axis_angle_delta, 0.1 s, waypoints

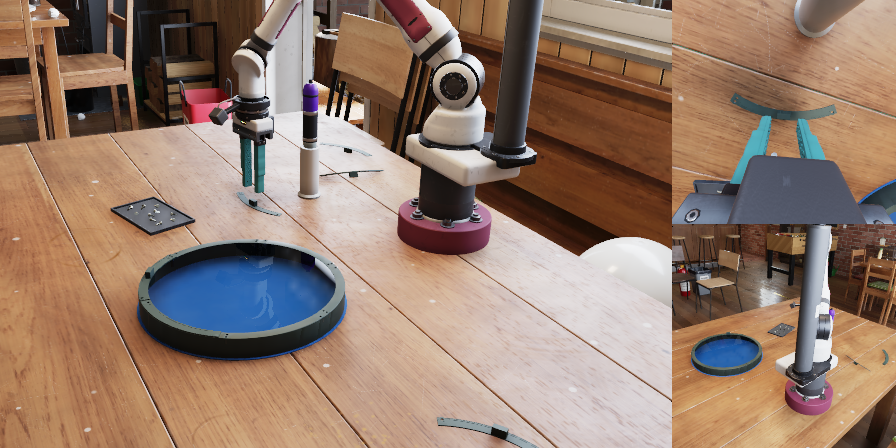R 265 -274 47, 0 -1 -100, -22 98 -1, 30. Camera 787 1018 585, -44 -80 -41, -88 47 3

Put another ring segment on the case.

position: 0.1 0.0 -2.5
